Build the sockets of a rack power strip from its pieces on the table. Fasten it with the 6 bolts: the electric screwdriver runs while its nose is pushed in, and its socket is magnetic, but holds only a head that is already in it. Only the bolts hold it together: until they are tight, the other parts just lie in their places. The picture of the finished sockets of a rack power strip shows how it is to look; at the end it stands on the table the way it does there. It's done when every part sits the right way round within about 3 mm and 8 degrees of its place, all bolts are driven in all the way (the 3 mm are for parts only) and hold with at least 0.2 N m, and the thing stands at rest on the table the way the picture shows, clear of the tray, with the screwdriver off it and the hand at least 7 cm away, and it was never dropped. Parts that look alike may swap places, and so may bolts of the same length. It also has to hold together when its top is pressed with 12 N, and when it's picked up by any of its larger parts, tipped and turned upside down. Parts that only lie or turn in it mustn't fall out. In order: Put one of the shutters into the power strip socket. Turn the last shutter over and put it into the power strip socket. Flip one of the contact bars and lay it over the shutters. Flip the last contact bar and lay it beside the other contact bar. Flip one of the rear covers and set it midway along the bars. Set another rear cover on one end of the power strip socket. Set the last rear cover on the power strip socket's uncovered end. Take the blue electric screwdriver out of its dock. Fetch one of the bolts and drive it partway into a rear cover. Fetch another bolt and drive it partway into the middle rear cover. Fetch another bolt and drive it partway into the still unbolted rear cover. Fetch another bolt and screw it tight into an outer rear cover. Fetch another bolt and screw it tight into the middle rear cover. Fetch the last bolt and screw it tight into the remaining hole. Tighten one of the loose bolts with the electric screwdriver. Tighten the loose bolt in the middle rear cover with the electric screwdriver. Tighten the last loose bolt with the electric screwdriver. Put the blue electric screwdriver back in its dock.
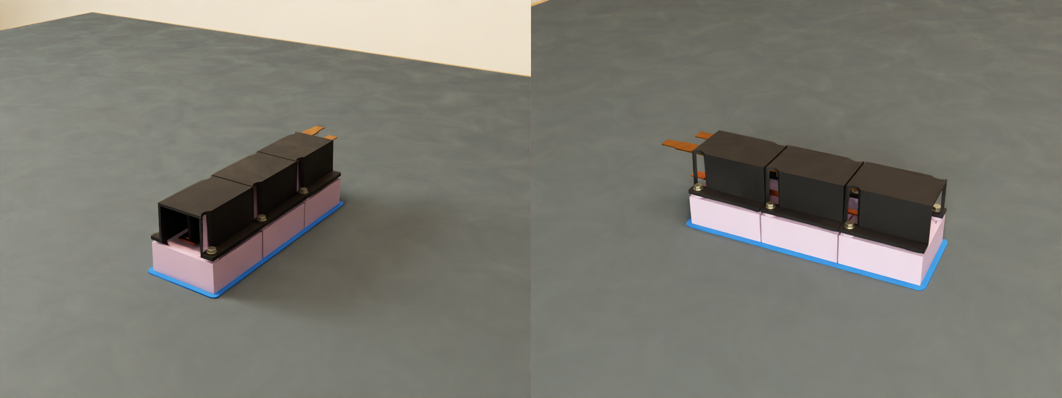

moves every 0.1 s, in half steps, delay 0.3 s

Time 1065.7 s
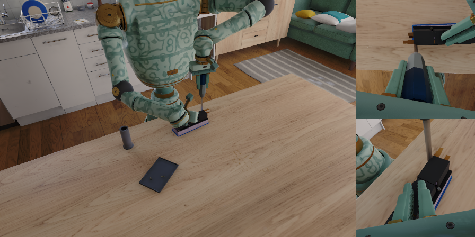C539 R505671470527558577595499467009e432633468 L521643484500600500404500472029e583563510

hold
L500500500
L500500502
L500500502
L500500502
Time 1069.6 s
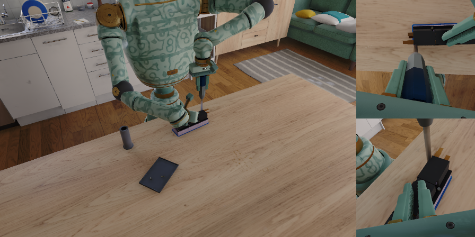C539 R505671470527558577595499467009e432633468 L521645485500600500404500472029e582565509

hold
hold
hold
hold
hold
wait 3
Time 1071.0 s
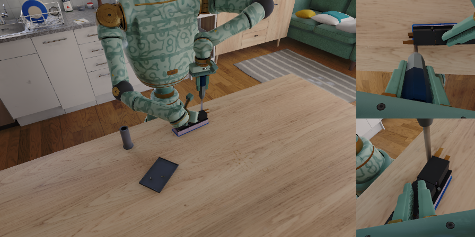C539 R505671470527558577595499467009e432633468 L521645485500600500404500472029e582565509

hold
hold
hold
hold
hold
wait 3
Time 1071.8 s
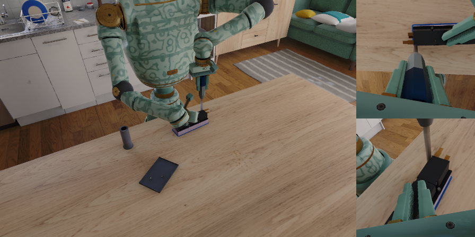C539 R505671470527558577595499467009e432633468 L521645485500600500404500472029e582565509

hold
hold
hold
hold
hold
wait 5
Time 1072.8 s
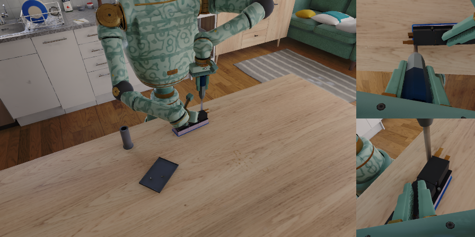C539 R505671470527558577595499467009e432633468 L521645485500600500404500472029e582565509

hold
hold
hold
hold
hold
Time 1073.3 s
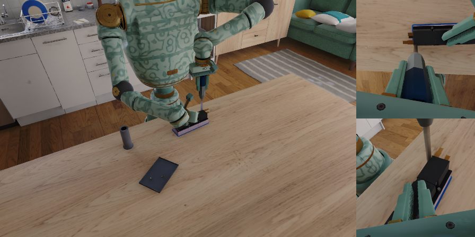C539 R505671470527558577595499467009e432633468 L521645485500600500404500472029e582565509

hold
hold
hold
hold
hold
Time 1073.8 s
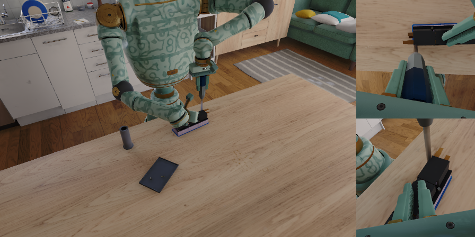C539 R505671470527558577595499467009e432633468 L521645485500600500404500472029e582565509

L500494502
hold
hold
hold
L500498502
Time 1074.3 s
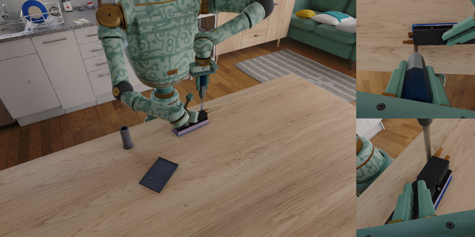C539 R505671470527558577595499467009e432633468 L521645485500600500404500472029e582564510

L500500502
L500502502
hold
L498500500
L498500500
L498502500
L500498500
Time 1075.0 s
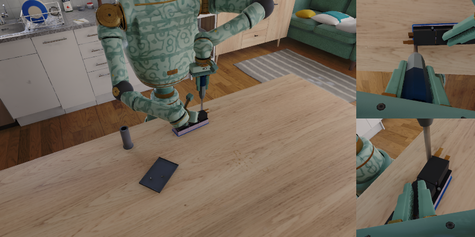C539 R505671470527558577595499467009e432633468 L521645485500600500404500472029e583565510

L500498502500500500500
hold
hold
hold
hold
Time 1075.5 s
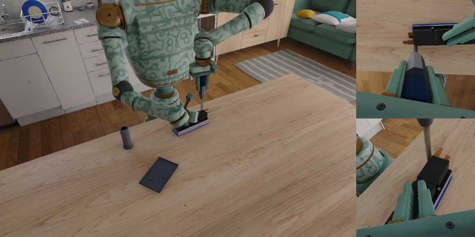C539 R505671470527558577595499467009e432633468 L521645485500600500404500472029e582565509

hold
hold
hold
hold
hold
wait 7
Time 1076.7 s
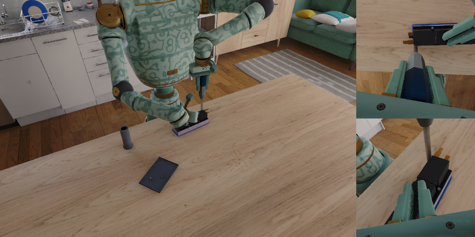C539 R505671470527558577595499467009e432633468 L521645485500600500404500472029e582565509

hold
hold
hold
hold
hold
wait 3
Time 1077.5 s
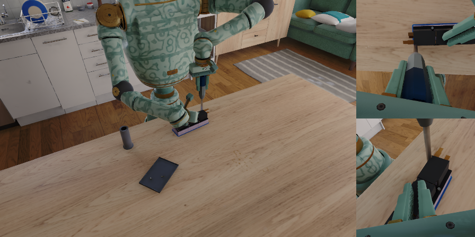C539 R505671470527558577595499467009e432633468 L521645485500600500404500472029e582565509

hold
hold
hold
hold
hold
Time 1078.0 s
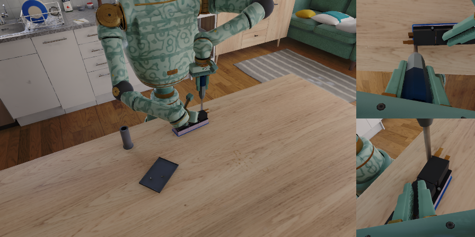C539 R505671470527558577595499467009e432633468 L521645485500600500404500472029e582565509

hold
hold
hold
hold
hold
hold
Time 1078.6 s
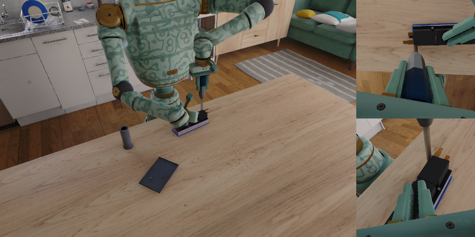C539 R505671470527558577595499467009e432633468 L521645485500600500404500472029e582565509

hold
hold
hold
hold
hold
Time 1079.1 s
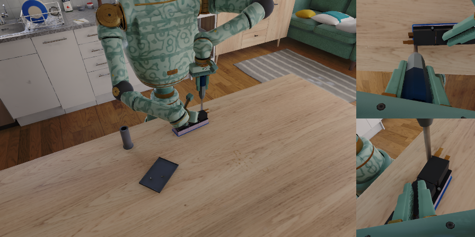C539 R505671470527558577595499467009e432633468 L521645485500600500404500472029e582565509

hold
hold
hold
hold
hold
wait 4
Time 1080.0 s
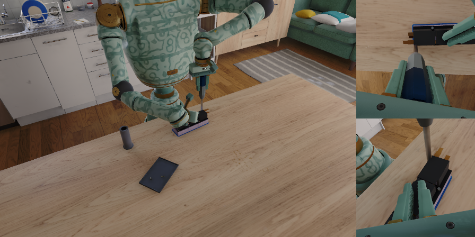C539 R505671470527558577595499467009e432633468 L521645485500600500404500472029e582565509

hold
hold
hold
hold
hold
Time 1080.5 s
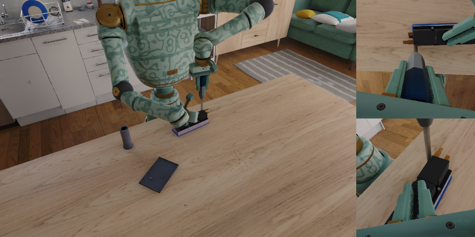C539 R505671470527558577595499467009e432633468 L521645485500600500404500472029e582565509

hold
hold
hold
hold
hold
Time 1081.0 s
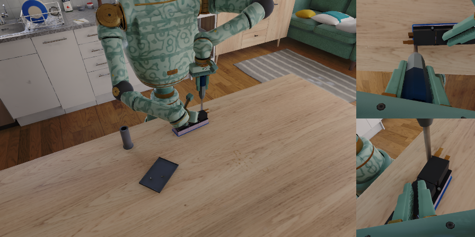C539 R505671470527558577595499467009e432633468 L521645485500600500404500472029e582565509

hold
hold
hold
hold
hold
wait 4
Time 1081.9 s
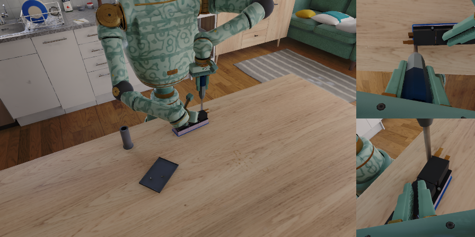C539 R505671470527558577595499467009e432633468 L521645485500600500404500472029e582565509

hold
hold
hold
hold
hold
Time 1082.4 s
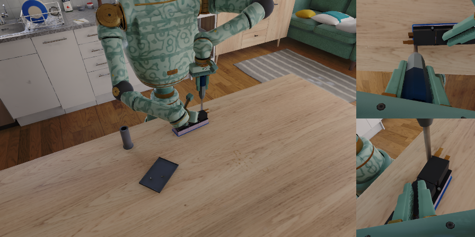C539 R505671470527558577595499467009e432633468 L521645485500600500404500472029e582565509

hold
hold
hold
hold
hold
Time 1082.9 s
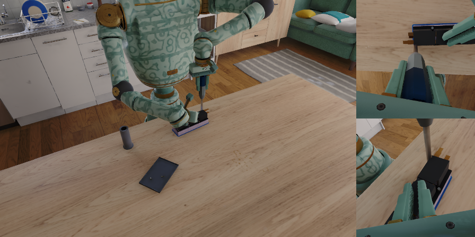C539 R505671470527558577595499467009e432633468 L521645485500600500404500472029e582565509

hold
hold
hold
hold
hold
hold
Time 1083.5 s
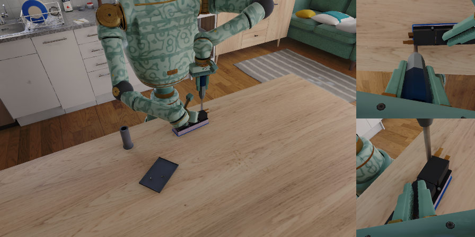C539 R505671470527558577595499467009e432633468 L521645485500600500404500472029e582565509

hold
hold
hold
hold
hold
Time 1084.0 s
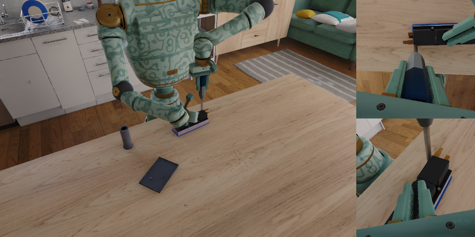C539 R505671470527558577595499467009e432633468 L521645485500600500404500472029e582565509

hold
hold
hold
hold
hold
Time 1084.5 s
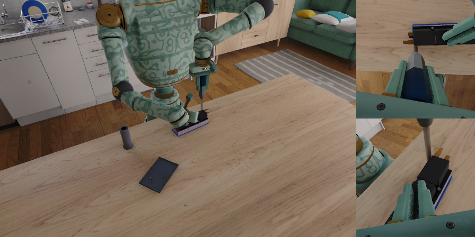C539 R505671470527558577595499467009e432633468 L521645485500600500404500472029e582565509

hold
hold
hold
hold
hold
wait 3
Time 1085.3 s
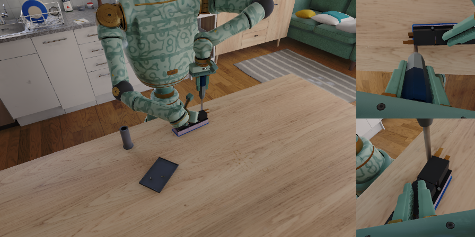C539 R505671470527558577595499467009e432633468 L521645485500600500404500472029e582565509

hold
hold
hold
hold
hold
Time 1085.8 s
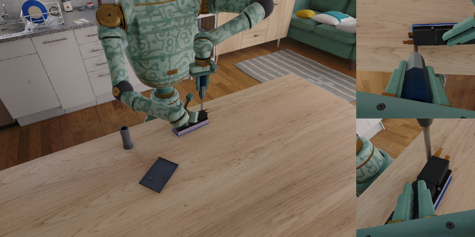C539 R505671470527558577595499467009e432633468 L521645485500600500404500472029e582565509

hold
hold
hold
hold
hold
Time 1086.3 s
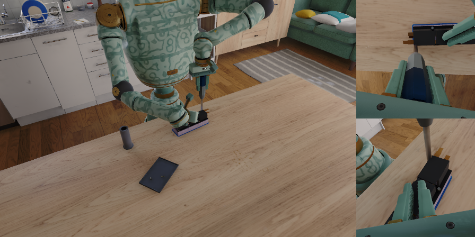C539 R505671470527558577595499467009e432633468 L521645485500600500404500472029e582565509

hold
hold
hold
hold
hold
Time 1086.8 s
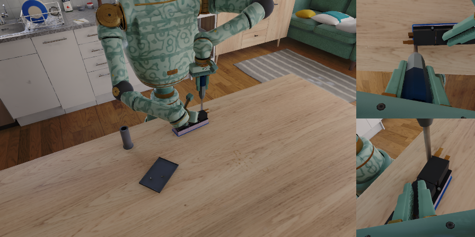C539 R505671470527558577595499467009e432633468 L521645485500600500404500472029e582565509

hold
hold
hold
hold
hold
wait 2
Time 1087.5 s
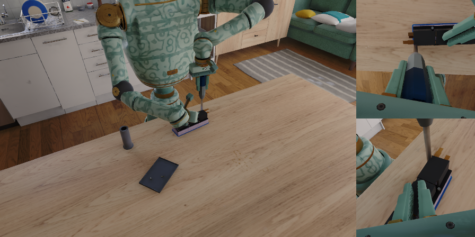C539 R505671470527558577595499467009e432633468 L521645485500600500404500472029e582565509

hold
hold
hold
hold
hold
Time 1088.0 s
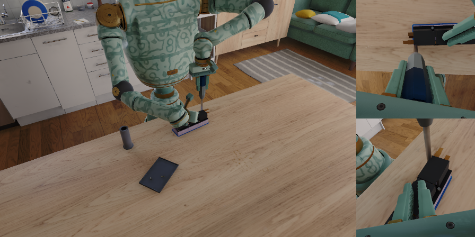C539 R505671470527558577595499467009e432633468 L521645485500600500404500472029e582565509

hold
hold
hold
hold
hold
hold
